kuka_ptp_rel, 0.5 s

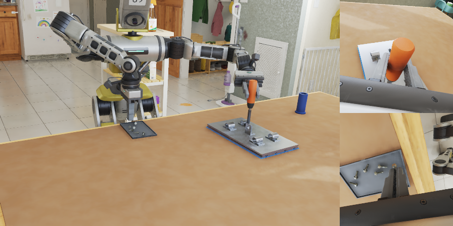R joints 122 23 -130 100 -63 63 147, 441 -110 796, 0 0 -100, -100 -4 0, 3. L joints 79 71 -76 99 72 -28 16, 606 320 910, 87 -31 -40, -34 -94 0, 30. Torso joints 238. Base. Camera 1709 -435 1285, -88 34 -34, 34 94 4

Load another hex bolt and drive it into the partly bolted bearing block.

R: PTP_REL {A1 -0.36, A2 4.68, A3 3.49, A4 2.02, A5 -1.51, A6 -2.07, A7 -12.23}
R: GRIP(0.0)
L: PTP_REL {A1 2.26, A2 0.17, A3 1.49, A4 0.83, A5 1.63, A6 -3.46, A7 -0.48}
L: GRIP(19.7)
